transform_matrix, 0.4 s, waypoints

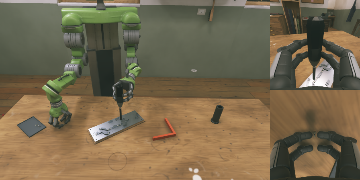R 492 -310 -2, -3 -3 -100, 71 -71 0, 9, tips 18 -13 131, 18 13 131, -18 13 131, -18 -13 131. L 588 28 213, 86 -50 -12, -50 -87 0, 27, tips 18 21 146, 18 -22 146, -18 -22 145, -18 21 146. Base. Camera 1292 -64 717, -81 20 -55, 23 97 1
right matrix: 0.705 0.709 -0.033 0.492 0.708 -0.705 -0.031 -0.310 -0.045 -0.001 -0.999 -0.002; gripper: 0.009; thumb: 0.018 -0.013 0.131; index: 0.018 0.013 0.131; middle: -0.018 0.013 0.131; ring: -0.018 -0.013 0.131
left matrix: 0.102 -0.501 0.860 0.588 -0.057 -0.866 -0.497 0.028 0.993 0.002 -0.117 0.213; gripper: 0.027; thumb: 0.018 0.021 0.146; index: 0.018 -0.022 0.146; middle: -0.018 -0.022 0.145; ring: -0.018 0.021 0.146
base: 0.000 0.000 0.000

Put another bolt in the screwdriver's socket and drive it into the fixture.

right matrix: 0.704 0.709 -0.034 0.491 0.708 -0.705 -0.031 -0.310 -0.046 -0.002 -0.999 -0.003; gripper: 0.000; thumb: 0.018 -0.008 0.131; index: 0.018 0.008 0.131; middle: -0.018 0.008 0.131; ring: -0.018 -0.008 0.131
left matrix: 0.099 -0.501 0.860 0.588 -0.056 -0.866 -0.497 0.027 0.993 0.001 -0.114 0.213; gripper: 0.012; thumb: 0.018 -0.010 0.130; index: 0.019 0.021 0.122; middle: -0.017 0.020 0.123; ring: -0.017 -0.022 0.119
